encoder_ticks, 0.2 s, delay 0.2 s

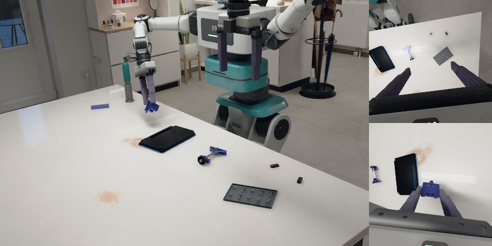R joints 89 67 -98 127 -93 59 63, 397 -176 112, 16 37 -92, -3 -92 -38, 57. L joints -21 129 29 81 126 -97 10, 434 438 369, 0 0 -100, 0 100 0, 128. Torso joints 332. Base. Camera 1251 1300 703, -53 -76 -38, -80 59 -6
3056,2811,929,3487,987,2721,2762,57,1806,3516,2377,2969,3476,943,2165,128,332,0,0,2048

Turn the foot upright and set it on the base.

3006,2795,967,3496,967,2581,3042,47,1807,3516,2377,2969,3476,943,2165,128,332,0,0,2048
